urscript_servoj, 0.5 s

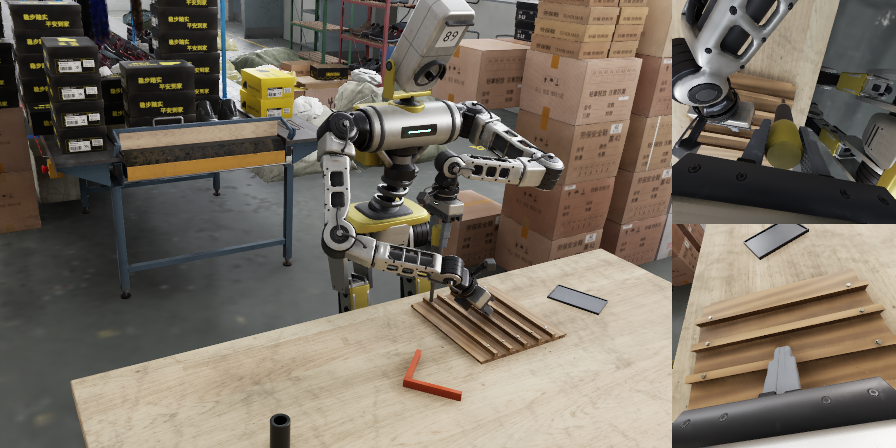R joints 38 20 -69 82 75 -48 131, 401 68 37, -1 70 -71, 100 2 1, 0. L joints 75 10 -85 116 77 -96 13, 284 -33 211, 0 -4 -100, -100 2 0, 36. Torso joints 466. Base. Camera 1486 -1018 897, -80 45 -39, 47 88 5
servoj([0.6690, 0.3451, -1.2095, 1.4250, 1.3118, -0.8384, 2.2788]) # right
rq_move(255) # right
servoj([1.3096, 0.1801, -1.4903, 2.0260, 1.3398, -1.6742, 0.2294]) # left
rq_move(172) # left
set_torso([0.466])
set_base([0.000, 0.000, 0.0000])

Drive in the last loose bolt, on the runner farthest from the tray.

servoj([0.6687, 0.3392, -1.2138, 1.4126, 1.3076, -0.8392, 2.2780]) # right
servoj([1.3020, 0.1851, -1.4993, 2.0248, 1.3290, -1.6653, 0.2227]) # left
rq_move(255) # left
